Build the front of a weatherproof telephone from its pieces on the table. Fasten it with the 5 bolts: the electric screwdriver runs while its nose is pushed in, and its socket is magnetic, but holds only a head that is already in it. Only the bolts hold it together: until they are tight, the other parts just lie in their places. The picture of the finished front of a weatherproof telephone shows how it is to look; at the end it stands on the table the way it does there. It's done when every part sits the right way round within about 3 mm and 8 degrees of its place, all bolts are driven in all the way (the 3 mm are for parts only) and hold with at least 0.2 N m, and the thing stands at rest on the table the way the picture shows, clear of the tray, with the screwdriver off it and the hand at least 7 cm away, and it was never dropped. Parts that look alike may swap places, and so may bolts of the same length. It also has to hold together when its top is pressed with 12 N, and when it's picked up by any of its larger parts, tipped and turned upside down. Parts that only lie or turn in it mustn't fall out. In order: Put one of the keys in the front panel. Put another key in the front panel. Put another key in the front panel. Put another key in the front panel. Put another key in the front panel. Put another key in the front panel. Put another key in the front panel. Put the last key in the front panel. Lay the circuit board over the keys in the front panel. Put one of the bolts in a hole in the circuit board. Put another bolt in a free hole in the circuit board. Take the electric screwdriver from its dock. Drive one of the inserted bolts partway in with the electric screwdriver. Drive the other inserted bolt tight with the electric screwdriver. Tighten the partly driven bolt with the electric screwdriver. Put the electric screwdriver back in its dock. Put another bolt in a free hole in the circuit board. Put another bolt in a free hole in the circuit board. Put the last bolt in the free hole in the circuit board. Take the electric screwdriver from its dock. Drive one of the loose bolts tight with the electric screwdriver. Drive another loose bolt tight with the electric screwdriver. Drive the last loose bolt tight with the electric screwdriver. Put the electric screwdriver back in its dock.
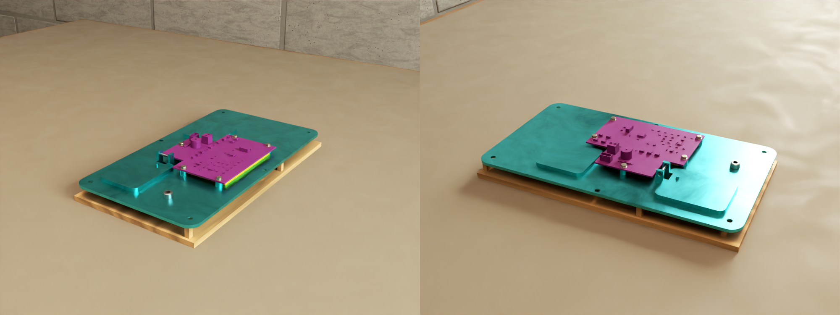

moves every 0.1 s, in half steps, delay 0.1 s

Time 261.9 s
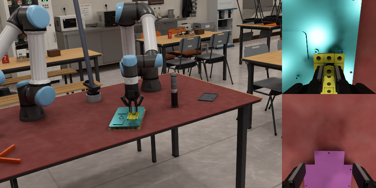C517 R297653616501599512594503467081 L481655666500600500599500490019

L500504500
L500504500
hold
hold
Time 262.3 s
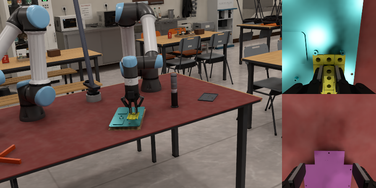C517 R297653616501599512594503467081 L481656666500600500599500490019

L500502500
hold
L500500500
hold
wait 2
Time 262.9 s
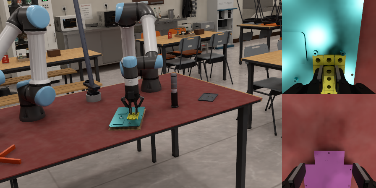C517 R297653616501599512594503467081 L481656666500600500599500490019

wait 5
L500500500500500500514
L500500500500500500504
hold
hold
L500492500500500500510
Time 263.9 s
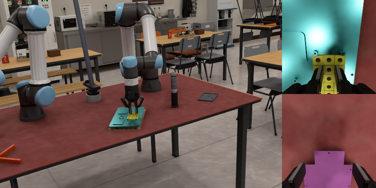C517 R297653616501599512594503467081 L481656666500600500599500490023

L500472500
L498454499500500500538
L500450500
L500458500502500501520
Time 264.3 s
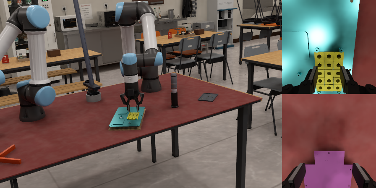C517 R297653616501599512594503467081 L481651666500600499599500490056

L500470500
L499484502501500498500
L499494502
L500498500500500500500
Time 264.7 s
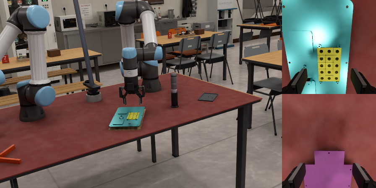C517 R297653616501599512594503467081 L481644666500600500599500490076

hold
hold
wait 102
R500510503
R500528503
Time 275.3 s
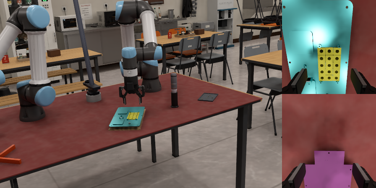C517 R297653616501599512594503467081 L481644666500600500599500490076

R500538503498502499503
R500534503
R500528503499500502495
R502518501
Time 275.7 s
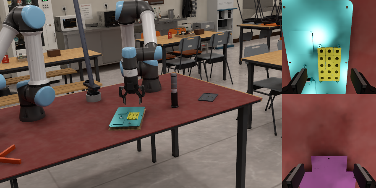C517 R297660616502599512594502466084 L481644666500600500599500490076

R502510501
hold
hold
hold
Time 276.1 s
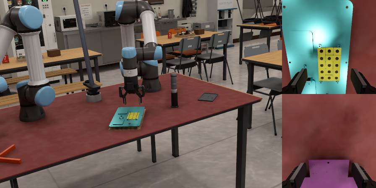C517 R297663617501599511594503466079 L481644666500600500599500490076

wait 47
R500500500500500500479
hold
hold
hold
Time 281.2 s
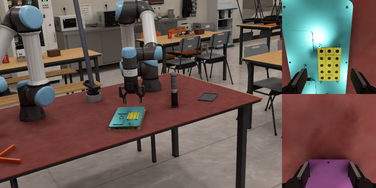C517 R297662617501599511594503466065 L481644666500600500599500490076

R500500500 L500498500500500500503
R502480501 L500480500500502500500
R503456502501500498490 L497458500497506500490
R517430500502496494500 L484448505488522503500
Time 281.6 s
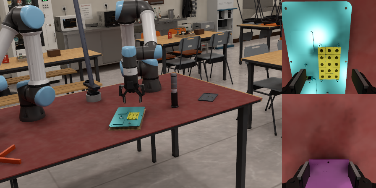C517 R297660617501599511594503466065 L481641666500600499599500488077

R537418500507492488500 L469452512478544503493
R556414501511488481500 L462458514472556504500
R569420504515486476500 L463464517469560505494
R575428506517484473500 L464468516468560504500
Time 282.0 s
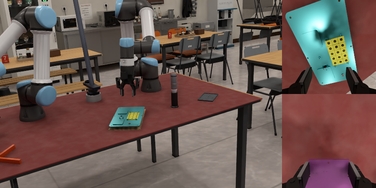C517 R306642617509598516596495473065 L474630669494598483590498456055

R578432508517484470500 L463470517466560502493
R588442512518484469500 L460470518466558500500
R595454515522482467500 L458470516462556497494
R601472522526482464500 L458468516460556493500
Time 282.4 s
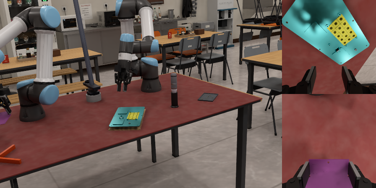C517 R325629619525592530596479483065 L465623673483592464562481424041

R603488528526482464500 L460468518460554490494
R604494534528484466500 L461466516458552487500
R602494537530486465500 L461466516457550484497
R601494542532486466500 L460468518454546481500
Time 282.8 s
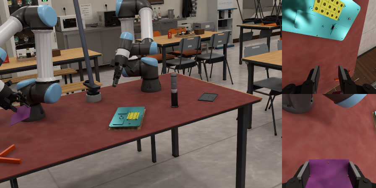C517 R347626626540576552590459490065 L456616677472579446525452416031

R599496545534486468500 L461468516454544479500
R598498549535488469500 L459468515453542476500
R595496552538490471500 L462468514452538475500
R594494551542490474500 L461470513450536473500
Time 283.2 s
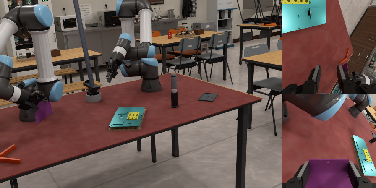C517 R368625636548550572581442487065 L448608680465563431488424436031

R591492549544492477500 L461470509450534473503
R591494549547494480500 L461480499458528477500
R592496550550494482500 L461494486469522482500
R592490547551494488500 L466506475481514491496
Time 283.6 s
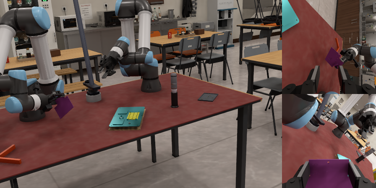C517 R389624647547516587573437472065 L439603682458546421461413470034

R593478546552496493500 L475512469490506497500
R594466541552498501500 L484514474
R592458537551498505500 L490510480
R587458534547498510500 L495504489
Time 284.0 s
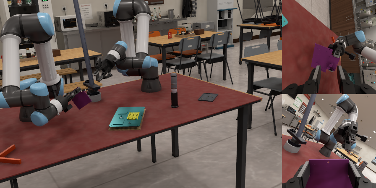C517 R409618657543482588573449454065 L434605676456542420457413478030

R584464531545498513500
R570472526535498513500
R549482518525500511500
R531490512517500507500
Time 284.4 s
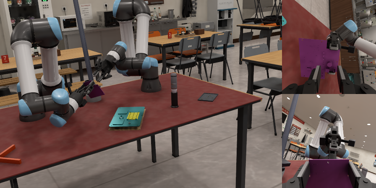C517 R425610663543462582578470445065 L434605676456542420457412478030

R520494507512500504500 L501500498
R512496504
hold
R500500500502500501500
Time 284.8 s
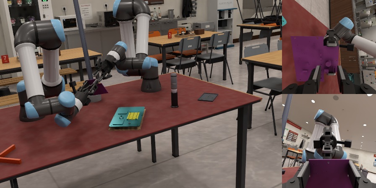C517 R429609665544458579578475443065 L434605675456542420457412478030

hold
hold
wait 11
L497502498500502500503
L492510487
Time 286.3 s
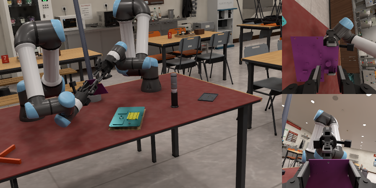C517 R429609665544458579579476443065 L434605675456542420457412478030

L489514477501500498492
L489514477
L490510483500500500489
L491508489
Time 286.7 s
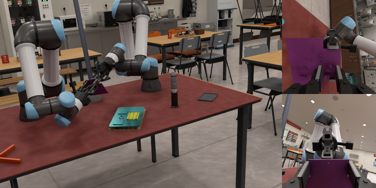C517 R429609665544458579579476443065 L432608671456543421457413477022

L495504494
hold
hold
hold
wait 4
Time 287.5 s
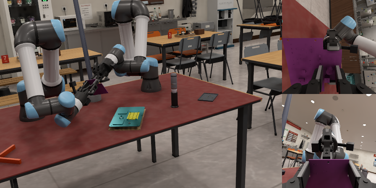C517 R429609665544458579579476443065 L431609670456542421457413478022

hold
hold
L500500500500500500485
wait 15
R500500500500500500516
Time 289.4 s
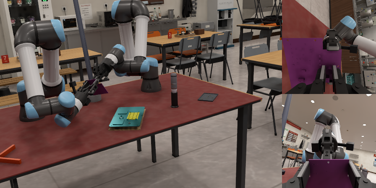C517 R429609665544458579579476443065 L431609670456542421457413478011

hold
hold
hold
R495504494
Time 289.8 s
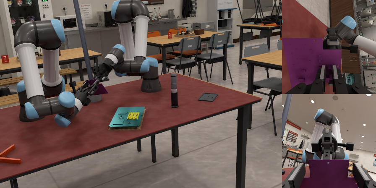C517 R429609665544458579579476443081 L431609670456542421457413478011

R484512474
R473520456494502495500
R463526446477506483500
R458524449460508473500 L506502499501502496500
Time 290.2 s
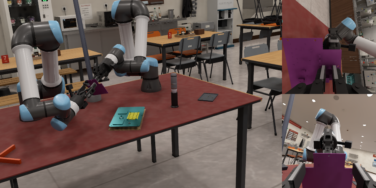C517 R424612658544459580577472443081 L431609670456542421457413478011

R459514465449510465500 L522510501507506483500
R464504481442512460500 L537526500517512470500
R466498485441512459500 L550544489525520456500
R467498484441512459500 L560556479531526448500
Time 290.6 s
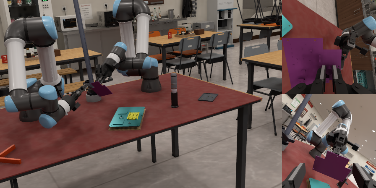C517 R416615651544481588559432456081 L437613669458555428442423475011

R469498485439510458500 L563560479535530446500
R472498484440508461500 L561560478536534447500
R469498485440502461500 L561558478537536450500
R466498485439494458500 L561558478538538451500
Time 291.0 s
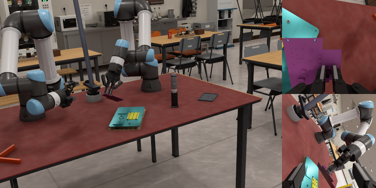C517 R409615647548506588531405490081 L450627664471584454412458479011

R466498485441484459500 L561558480540540455500
R466498485443476463500 L557558483540538462500
R465500484444470464500 L552554483535534469500
R465500484446464465500 L542550486528528476500
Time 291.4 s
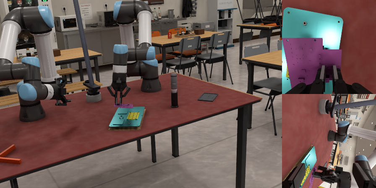C517 R401614644542531585499406535081 L463639659491599487400491499011

R465502484448462467500 L525544489519518484500
R465502484448464467500 L510536493509508491500
R465502484446464465500 L502526497
R466500482446462465500 L500518500
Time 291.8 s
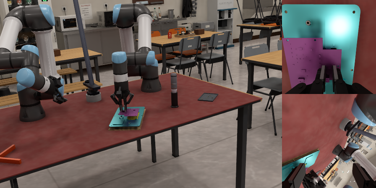C517 R393615640531555578463432563081 L468648657500600500401500511011

R469498482448464467500
R469496482448462467500
R469496482446458468500
R469498482449456475500
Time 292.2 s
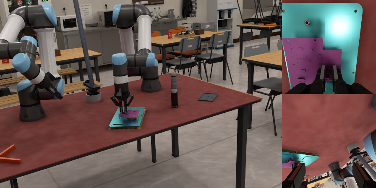C517 R386614636529574560431473567081 L468650657500600499401500510011

R466500482453450480500
R466500482455444487500
R466498482459440492500
R465496484462438497500
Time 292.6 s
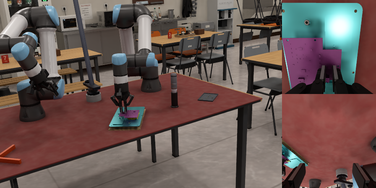C517 R378614632520589541408504538081 L468650657500600499401500510011

R466496482463436500500
R467496481463436503500
R466498482465436504500
R467498484466440502500
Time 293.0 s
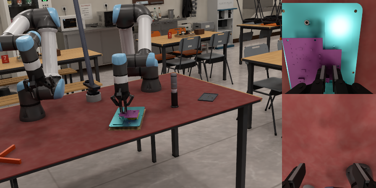C517 R371613627505598521401508488081 L468650657500600499401500510011

R473498486470450503500
R478498489478460503500
R488498493484474501500
R492500497492486501500
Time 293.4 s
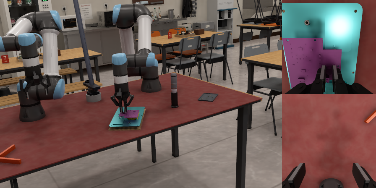C517 R365612625500600503412501453081 L468650657500600499401500510011

R497500498496492502500
R500500500
hold
hold
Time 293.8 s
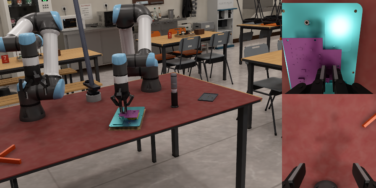C517 R365612624499600500414499449081 L468650657500600499401500510011

R500500500
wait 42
L500502507
L503504520
L504508525501502498500
L503510520503502500500
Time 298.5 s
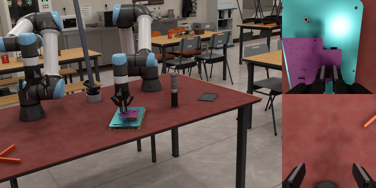C517 R365612624499600500414499449081 L468650659500600499401500510011

L501512513
L501512506
L502512501
L500508500
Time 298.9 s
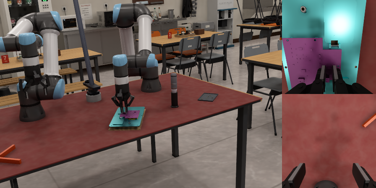C517 R365612624499600500414499449081 L468653662500600500401500511011

L500504500
L500502500
hold
hold
hold
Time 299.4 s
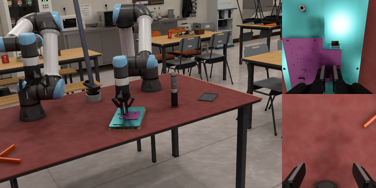C517 R365612624499600500414499449081 L468654662500600500401500511011

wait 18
L499498502
hold
L498500499
hold
L500502500
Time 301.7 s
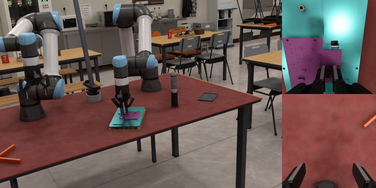C517 R365612624499600500414499449081 L468654662500600501401500511011

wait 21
L500500500500500500514
L500500500500500500507
hold
hold
